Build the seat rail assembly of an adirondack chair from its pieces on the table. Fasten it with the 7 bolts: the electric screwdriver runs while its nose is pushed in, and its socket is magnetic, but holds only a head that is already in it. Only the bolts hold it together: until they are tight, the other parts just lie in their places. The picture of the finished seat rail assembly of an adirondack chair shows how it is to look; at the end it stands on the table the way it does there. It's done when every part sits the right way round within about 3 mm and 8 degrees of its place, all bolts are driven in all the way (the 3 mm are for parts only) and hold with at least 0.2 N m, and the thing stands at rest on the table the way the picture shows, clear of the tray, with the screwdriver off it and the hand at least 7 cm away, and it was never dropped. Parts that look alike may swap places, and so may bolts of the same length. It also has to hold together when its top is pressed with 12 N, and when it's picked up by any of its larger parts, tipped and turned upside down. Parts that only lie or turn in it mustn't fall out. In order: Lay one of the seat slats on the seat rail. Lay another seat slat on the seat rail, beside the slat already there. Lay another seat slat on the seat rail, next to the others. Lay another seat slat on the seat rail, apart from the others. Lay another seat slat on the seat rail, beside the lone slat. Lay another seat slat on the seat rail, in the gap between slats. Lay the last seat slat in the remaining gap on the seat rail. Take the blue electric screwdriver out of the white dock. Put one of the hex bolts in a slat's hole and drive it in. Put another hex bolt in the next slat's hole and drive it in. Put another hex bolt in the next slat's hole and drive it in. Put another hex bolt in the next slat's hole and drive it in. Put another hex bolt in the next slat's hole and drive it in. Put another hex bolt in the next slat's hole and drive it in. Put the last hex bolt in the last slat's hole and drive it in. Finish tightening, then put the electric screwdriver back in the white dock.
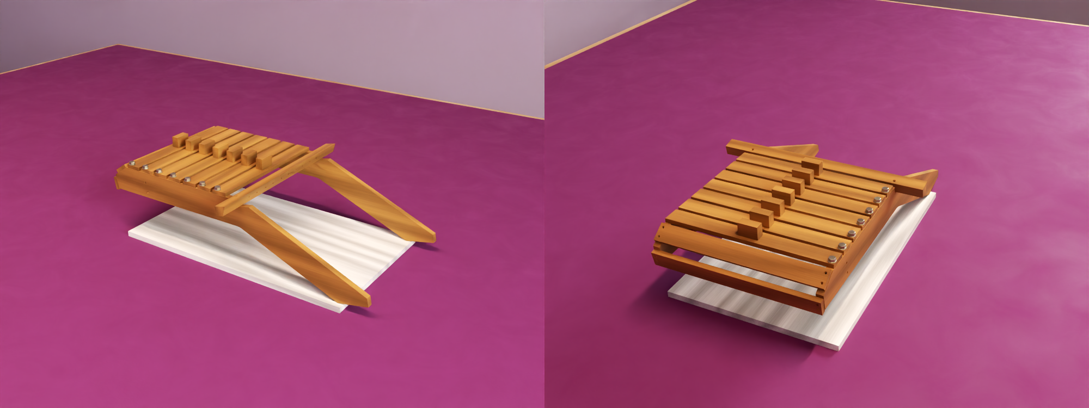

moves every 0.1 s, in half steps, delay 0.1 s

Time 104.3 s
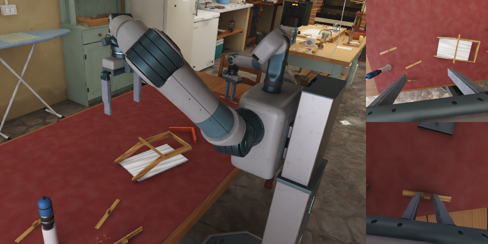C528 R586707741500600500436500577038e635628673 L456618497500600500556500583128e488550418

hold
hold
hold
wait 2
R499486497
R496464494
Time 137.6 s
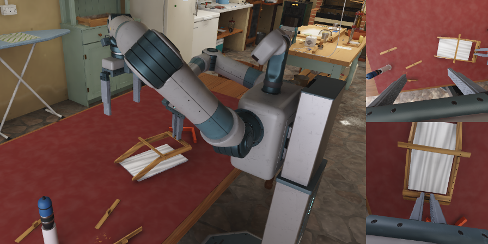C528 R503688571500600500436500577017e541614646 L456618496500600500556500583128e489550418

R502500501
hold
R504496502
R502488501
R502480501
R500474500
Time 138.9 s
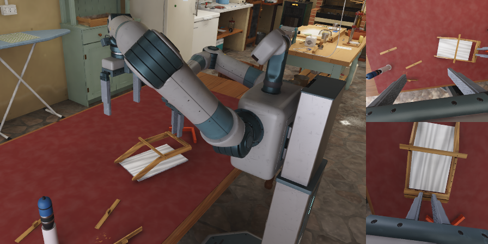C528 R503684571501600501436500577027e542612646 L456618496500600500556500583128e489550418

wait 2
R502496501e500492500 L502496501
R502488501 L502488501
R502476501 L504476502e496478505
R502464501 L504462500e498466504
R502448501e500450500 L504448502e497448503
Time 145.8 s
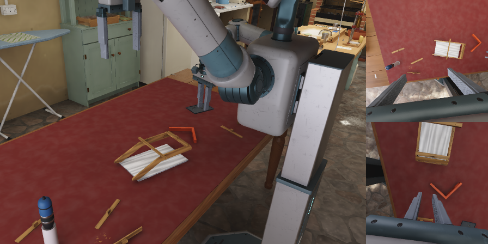C528 R534661596500600500436500577036e576581668 L456571496500600500556500583128e489505418

R598568576
R596568575
R594566576
R592566575
R593566574
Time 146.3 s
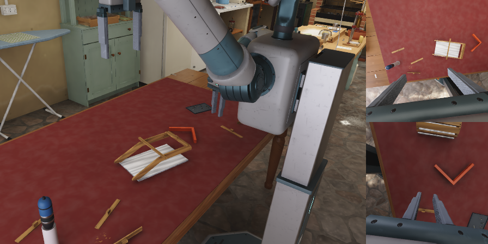C528 R553675612500600500436500577036e607588674 L456571496500600500556500583128e488504418

R591568568500500500504e635508489
R586568564 L501498498
R577568560502500501497
R564568555
R551566543
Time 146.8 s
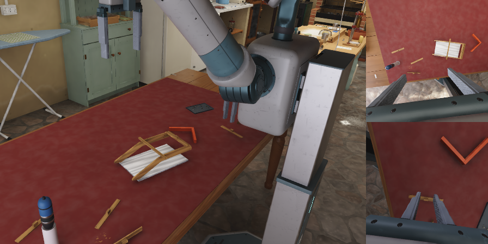C528 R571689626500600500436500577037e635591672 L456571497500600500556500583128e489505418

R536562528
R522550514500500500500
R511530505
hold
hold
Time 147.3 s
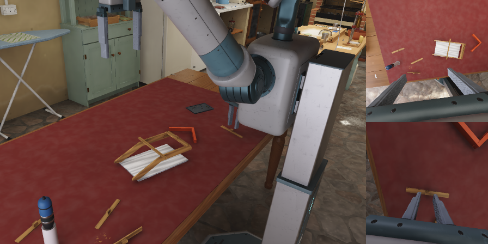C528 R578701632500600500436500576037e642593670 L456571497500600500556500583128e489505418

hold
hold
hold
R501500498
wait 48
R501504498
R496516498
R496528498e474510504
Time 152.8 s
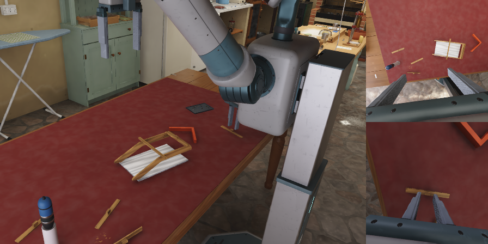C528 R578702632500600500436500577037e642593670 L456571497500600500556500583128e489505418

R496532498
R497526497
R499514497
R501506498502500501474
R500502500
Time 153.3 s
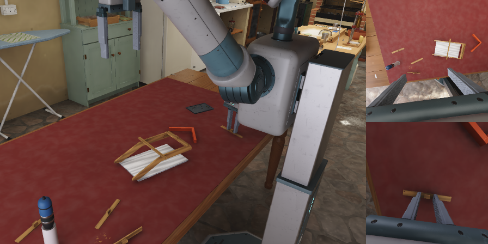C528 R577707632500600500436500577037e638595671 L456571497500600500556500583128e489505418

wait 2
R500500500500500500493
R500500500500500500504
R499488497500498500500
R495468496500494500500
R485448485500480500500
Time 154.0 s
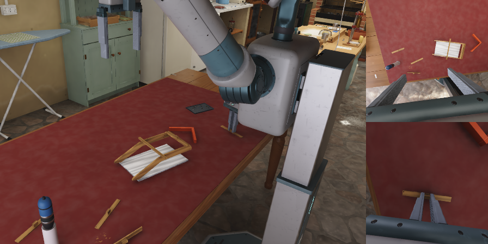C528 R577707632500600500435500576017e638596671 L456571497500600500556500583128e489505418

R465432470500460500500
R448434452500438500500
R434444444501424498500
R430460440501416498500e384492514
R428470439501414498500 Le496494500
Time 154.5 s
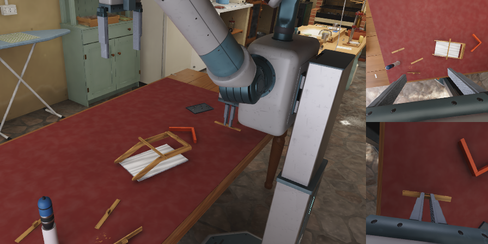C528 R568695625500600501413500549017e631593673 L456571497500600500556500583128e489505418

R426474439500414500500e370490506
R427478437499414502500
R428476435499414502500
R426476434500414500500e365480487
R426476434500414500500 Le498500504
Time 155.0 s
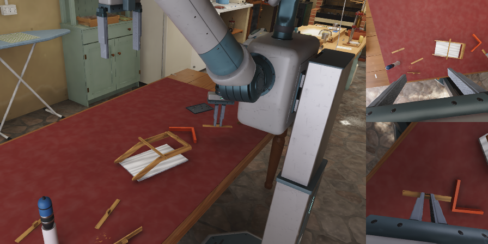C528 R553690612500600500401500489017e605592674 L456571497500600500556500583128e488504418

R425478436500414500500
R428480435498414499500e371474467
R426478432500414500500 Le498502504
R428478435500414500500
R429476438499414502500
